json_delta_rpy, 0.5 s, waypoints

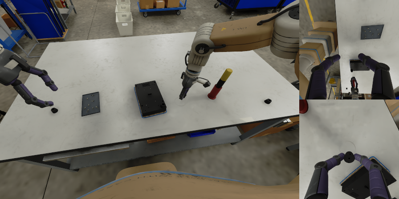R 462 -247 75, 0 1 -100, -72 69 0, 21, tips 0 -19 146, 0 19 146. L 376 263 278, 0 -22 -98, 99 10 -2, 47, tips 0 32 146, 0 -31 146. Base. Head -8 54. Camera 96 -10 580, 58 -9 -81, -15 -99 0

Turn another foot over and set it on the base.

{"right": {"position": {"x": -11.6, "y": 63.6, "z": 63.6}, "rotation": {"roll": 23.1, "pitch": -1.3, "yaw": 3.2}, "grip": 0.05, "thumb": {"thumb_x": 0.0, "thumb_y": 7.8, "thumb_z": -2.6}, "index": {"index_x": 0.0, "index_y": -11.9, "index_z": -4.5}}, "left": {"position": {"x": 18.0, "y": -60.0, "z": -1.7}, "rotation": {"roll": -25.7, "pitch": -15.6, "yaw": -18.0}, "grip": 0.38, "thumb": {"thumb_x": 0.0, "thumb_y": 0.6, "thumb_z": 0.0}, "index": {"index_x": 0.0, "index_y": 0.2, "index_z": -0.1}}, "base": {"forward": 0.2, "left": 0.3, "turn_left": -0.1}}
